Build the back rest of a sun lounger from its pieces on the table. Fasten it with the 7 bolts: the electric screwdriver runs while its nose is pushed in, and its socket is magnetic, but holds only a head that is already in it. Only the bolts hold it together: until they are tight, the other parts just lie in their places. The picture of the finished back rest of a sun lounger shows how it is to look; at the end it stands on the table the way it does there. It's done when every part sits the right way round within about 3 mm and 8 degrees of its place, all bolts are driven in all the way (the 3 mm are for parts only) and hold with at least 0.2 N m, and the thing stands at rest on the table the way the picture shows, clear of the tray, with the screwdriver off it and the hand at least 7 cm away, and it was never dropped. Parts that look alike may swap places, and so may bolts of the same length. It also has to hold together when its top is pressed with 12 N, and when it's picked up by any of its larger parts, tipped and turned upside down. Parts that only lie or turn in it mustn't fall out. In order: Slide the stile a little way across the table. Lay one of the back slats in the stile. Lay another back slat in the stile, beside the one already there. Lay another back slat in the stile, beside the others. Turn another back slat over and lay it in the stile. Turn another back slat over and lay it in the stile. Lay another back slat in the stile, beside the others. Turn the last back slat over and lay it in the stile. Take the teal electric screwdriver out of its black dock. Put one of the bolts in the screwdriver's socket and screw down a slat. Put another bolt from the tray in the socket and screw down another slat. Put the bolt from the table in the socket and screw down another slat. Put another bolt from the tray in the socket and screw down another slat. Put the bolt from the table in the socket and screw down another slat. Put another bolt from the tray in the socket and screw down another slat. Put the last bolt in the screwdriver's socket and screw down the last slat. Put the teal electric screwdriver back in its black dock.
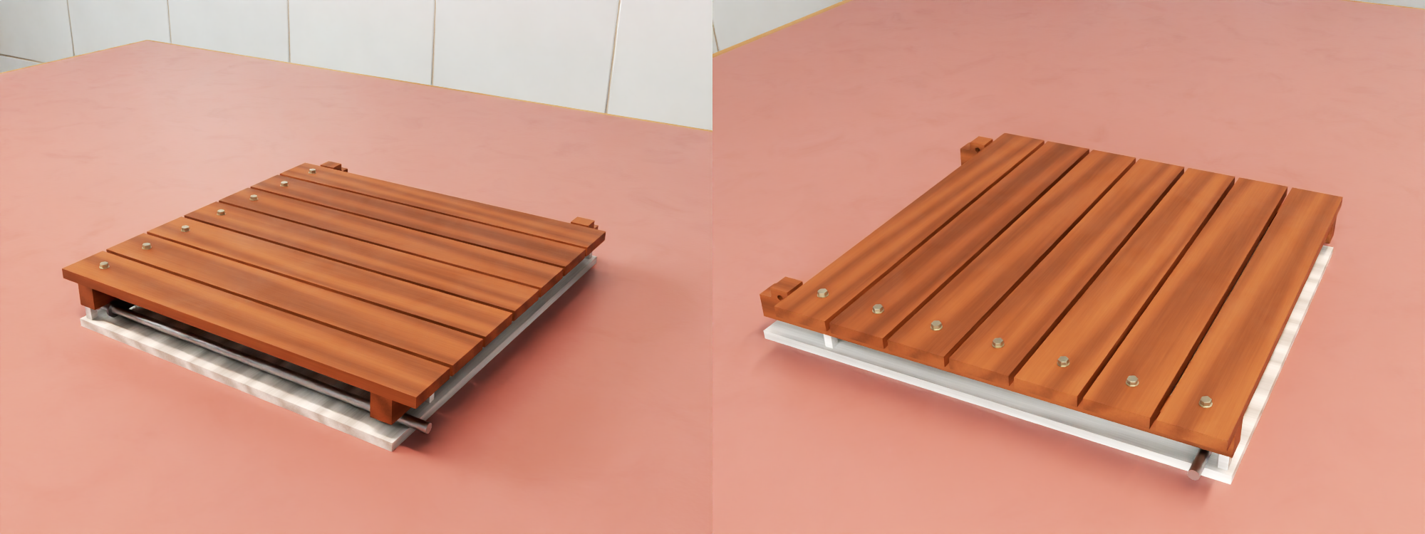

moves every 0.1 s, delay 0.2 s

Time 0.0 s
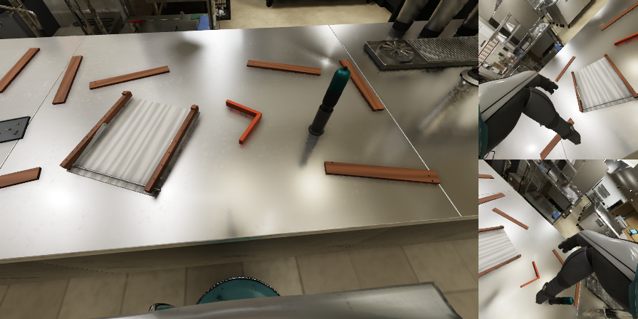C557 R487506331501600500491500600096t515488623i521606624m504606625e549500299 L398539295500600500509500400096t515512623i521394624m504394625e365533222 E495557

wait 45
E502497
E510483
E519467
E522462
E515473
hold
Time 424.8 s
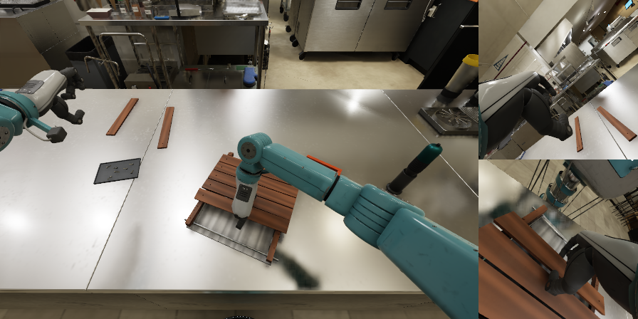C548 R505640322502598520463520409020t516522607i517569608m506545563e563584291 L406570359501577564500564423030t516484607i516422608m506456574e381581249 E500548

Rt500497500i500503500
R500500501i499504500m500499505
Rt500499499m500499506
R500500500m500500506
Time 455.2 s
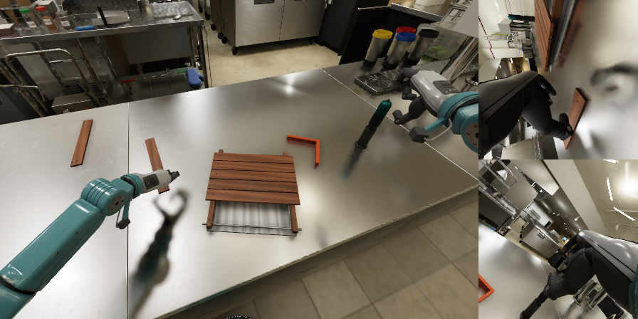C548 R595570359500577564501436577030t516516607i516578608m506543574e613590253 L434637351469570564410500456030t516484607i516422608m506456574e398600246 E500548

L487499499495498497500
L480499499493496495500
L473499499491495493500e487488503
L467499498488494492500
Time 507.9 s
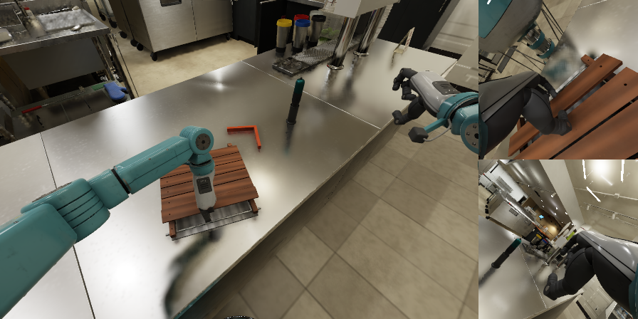C548 R595570359500577564501436577030t516516607i516578608m506543574e613590253 L475640326496598518471482594020t517478607i517430608m506455563e428581291 E500548

L500501500
L500501500
L500501500
L500501500
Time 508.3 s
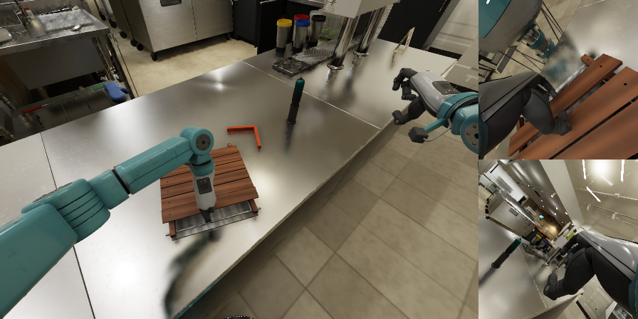C548 R595570359500577564501436577030t516516607i516578608m506543574e613590253 L475640326496598518471482594020t517478607i517430608m506455563e428581291 E500548

L500501500
L500501500
hold
L500501500
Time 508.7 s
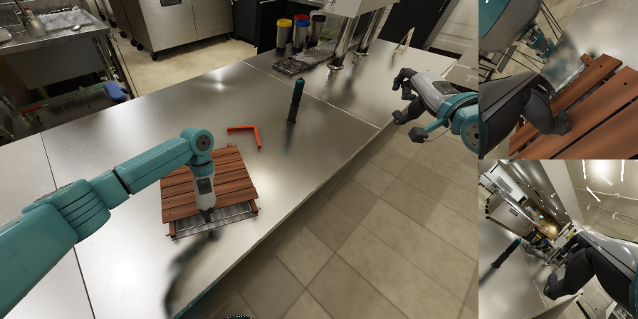C548 R595570359500577564501436577030t516516607i516578608m506543574e613590253 L475641327496598518471482594020t517478607i517430608m506455563e428582291 E500548

hold
hold
L499501500
hold
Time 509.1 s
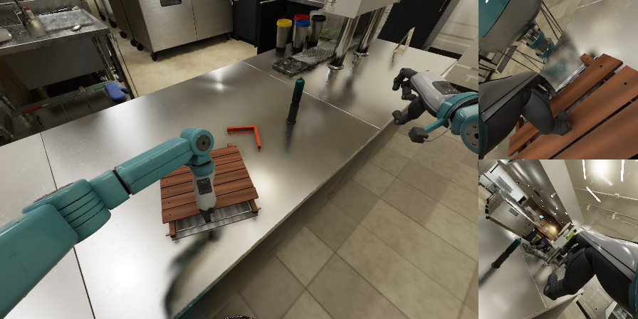C548 R595570359500577564501436577030t516516607i516578608m506543574e612590253 L475641327496598518471482594020t517478607i517430607m506455563e428582291 E500548

hold
Le504510495
L500501500
hold
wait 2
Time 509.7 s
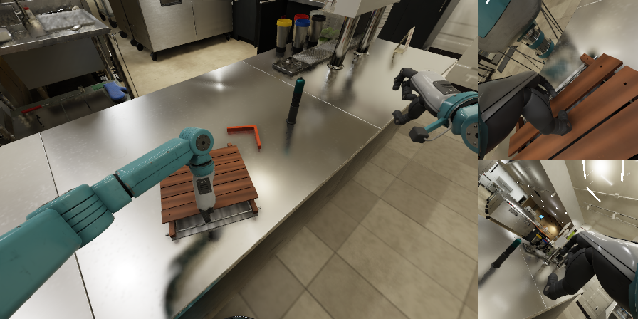C548 R595570359500577564501436577030t516516607i516578608m506543574e613590253 L475641326496598518471482594020t517478607i517430607m506455563e429584290 E500548

hold
hold
hold
hold
hold
hold
hold
hold
hold
hold
hold
hold
hold
hold
hold
hold
hold
hold
hold
hold
Lt501490496
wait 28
Lt501494498i501505498
Lt500499500i500501500
Lt500501500i500499500
L500501500t500502500i500498500
Lt500503500i500498500
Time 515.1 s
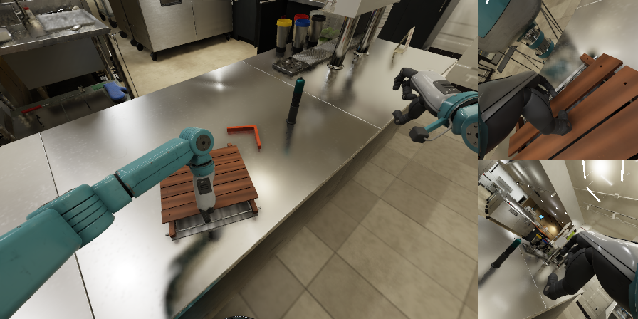C548 R595570359500577564501436577030t516516607i516578608m506543574e613590253 L475641326496598518472482594020t517478607i518430607m506455563e429584290 E500548

L500501501t499503500i499498500
Lt499504500i500497500
Lt499504501i500498500
Lt499504501i500499500
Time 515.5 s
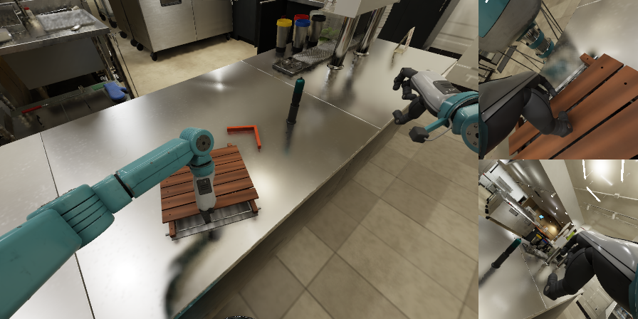C548 R595570359500577564501436577030t516516607i516578608m506543574e613590253 L475641326496598518472482594024t517480607i517428607m506455563e429584290 E500548

L499501501
L499501502t500503500
hold
L499501503
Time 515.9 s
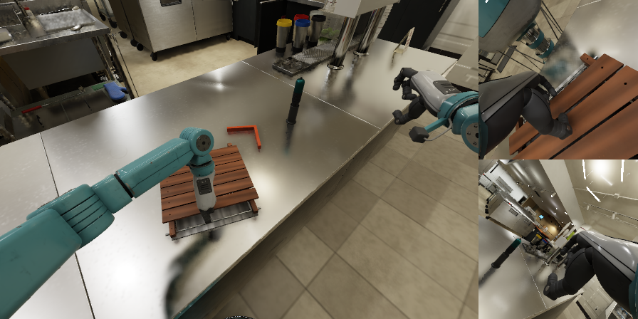C548 R595570359500577564501436577030t516516607i516578608m506543574e613590253 L475641327496598518472481594027t516482607i517426607m506455563e429584290 E500548

L498501503
L498502503
L499501503t501500500
L499501503t500502500i499497500m500501505
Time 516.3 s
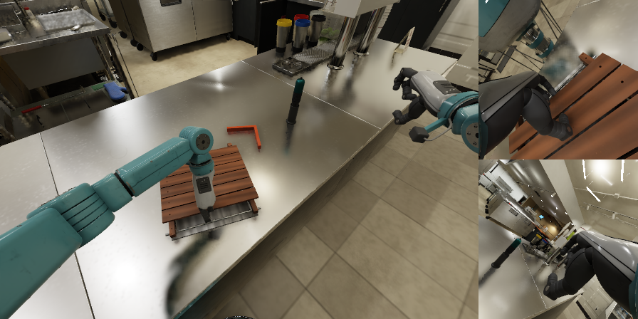C548 R595570359500577564501436577030t516516607i516578608m506543574e613590253 L475641328496598518472481594029t516484607i517425607m506455563e429583290 E500548

Lt500501500m500500506
Li499497500m500500506
L500502499m500500506
L501502497m500501505
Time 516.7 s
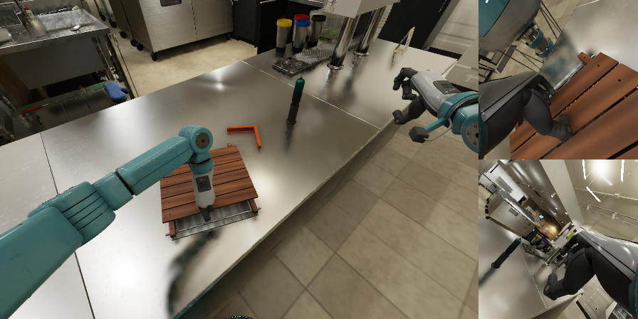C548 R595570359500577564501436577030t516516607i516578608m506543574e613590253 L475641328496598518471481594030t516485607i516423607m506456567e430583290 E500548

L502502495
L502501495t500499500
L501500497i500501500m500500501
L500498498
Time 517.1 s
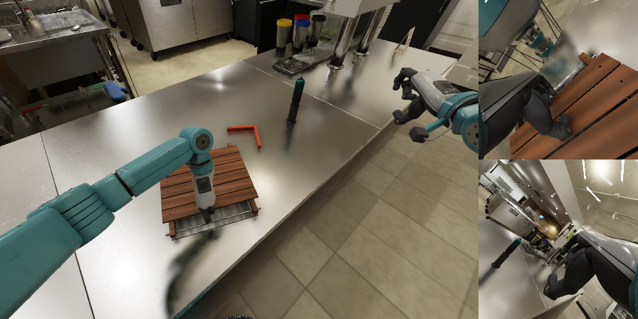C548 R595570359500577564501436577030t516516607i516578608m506543574e613590253 L475641327496598518471481594031t516485607i516422607m506457574e429583290 E500548

L500494499
L500488500
L500481501
L500478500e492488506
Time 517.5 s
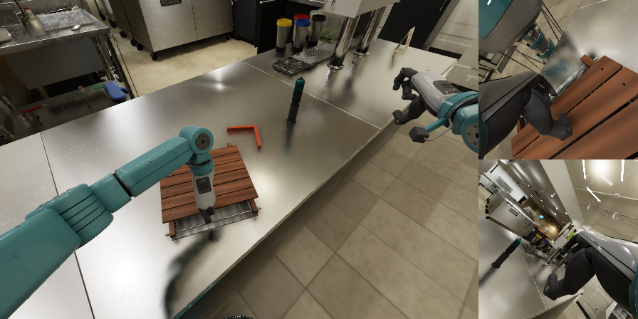C548 R595570359500577564501436577030t516516607i516578608m506543574e613590253 L475639326496598518472482594030t516484607i516422607m506457574e429584290 E500548

L500480500e491485507
L500486500
L500493500
hold
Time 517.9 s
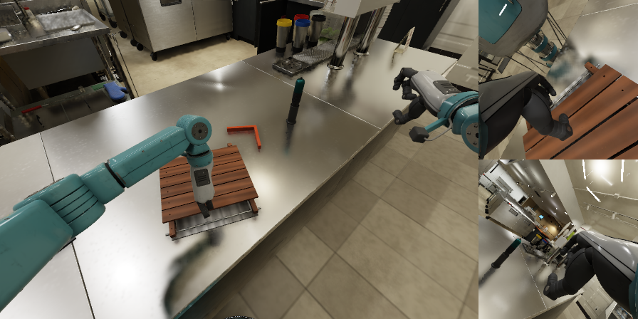C548 R595570359500577564501436577030t516516607i516578608m506543574e613590253 L475631327496598518471481594030t516484607i516422607m506457574e426579292 E500548

hold
hold
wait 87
Le498497501
L500497500
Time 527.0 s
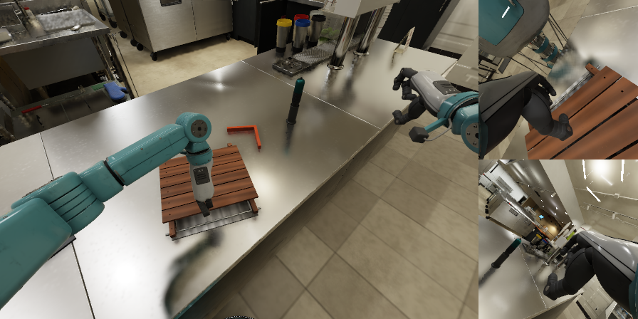C548 R595570359500577564501436577030t516516607i516578608m506543574e613590253 L475630327496598518471482594030t516484607i516422607m506457574e426579292 E500548

L500493500e496493503
L500487500e494488505
L500481500e493484507
L500477500e493481507
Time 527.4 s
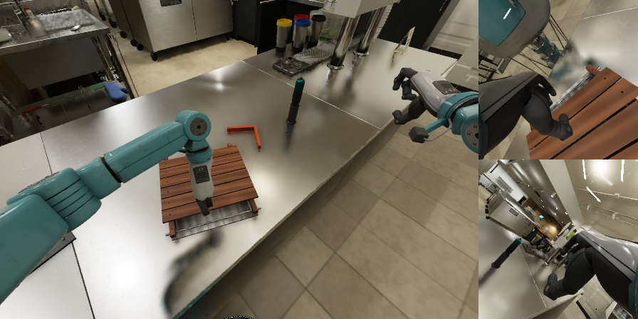C548 R595570359500577564501436577030t516516607i516578608m506543574e613590253 L475628327496598518471482594030t516484607i516422607m506457574e425577293 E500548

L500476500e493480507
L500480500
L500487500e496489504
L501494500
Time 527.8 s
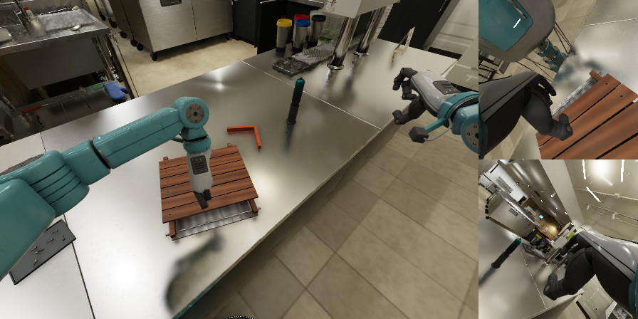C548 R595570359500577564501436577030t516516607i516578608m506543574e613590253 L475619327496598518472481594030t516484607i516422607m506457574e422569296 E500548

hold
hold
hold
hold
L500500500
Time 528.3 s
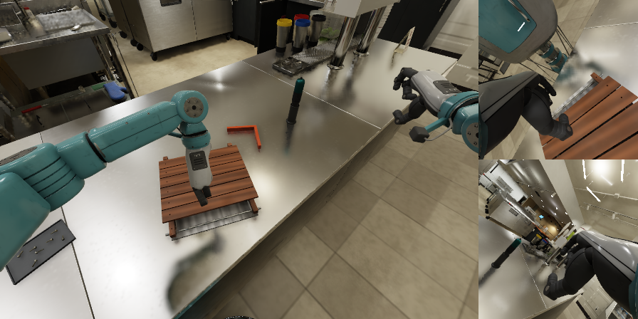C548 R595570359500577564501436577030t516516607i516578608m506543574e613590253 L475616326496598518471482594030t516484607i516422607m506457574e421566297 E500548

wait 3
L499500501500498500500
L498499504501495501500
L496499507503491501500
L494498511504487502500e497503497
L492497515504482503500e498506496
L489497518505477503500e497507496
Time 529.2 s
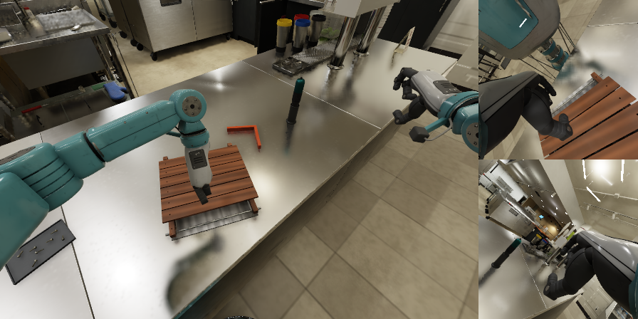C548 R595570359500577564501436577030t516516607i516578608m506543574e613590253 L474615328493598519465480591030t516484607i516422607m506457574e420566297 E500548

L486497521505473504500e494508495
L481496523505468504500e493508495
L476495525506463504500e492509493
L471495526506458504500e491510492
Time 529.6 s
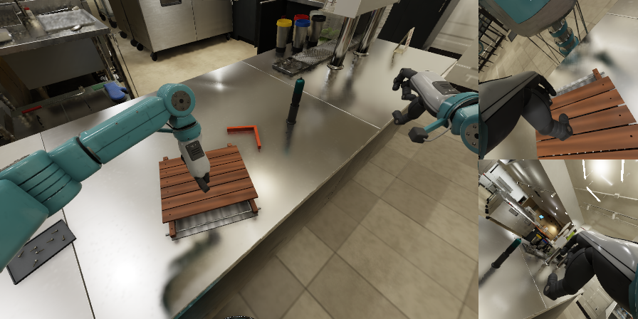C548 R595570359500577564501436577030t516516607i516578608m506543574e613590253 L469614336482596522439472574030t516484607i516422607m506457574e419569295 E500548

L465496526505454503500e490510491
L459497527504450502500e489511490
L453498526504446501500e489512489
L446500523503442500500e488513487
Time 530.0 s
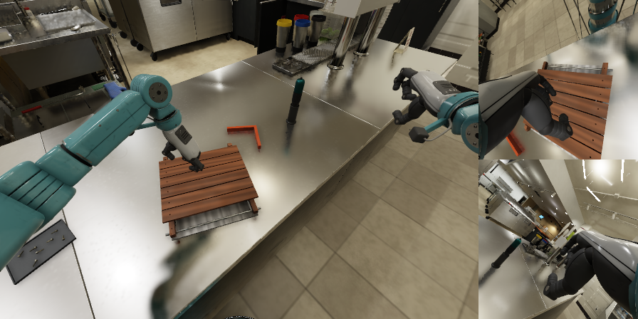C548 R595570359500577564501436577030t516516607i516578608m506543574e613590253 L457612346466593512410464525030t516484607i516422607m506457574e415573292 E500548

L438500520503439499500e487512486
L432502516503437498500e487512484
L425504510504435498500e486512483
L419506504504433498500e486512482
